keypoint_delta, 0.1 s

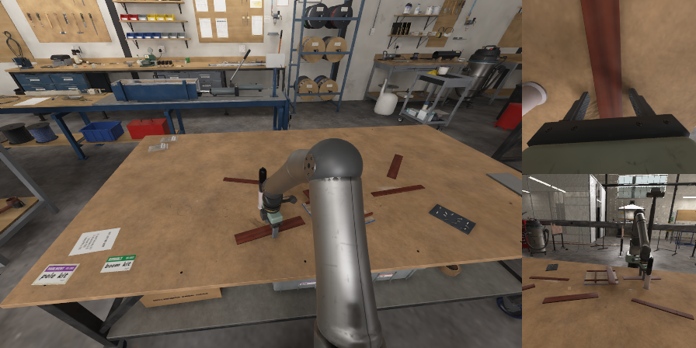R 43 682 536, 0 100 0, 34 0 -94, 73. Base. Camera 1457, 0 60 80, 100 0 0

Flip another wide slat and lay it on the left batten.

R500500500502500496499500504 B500500500
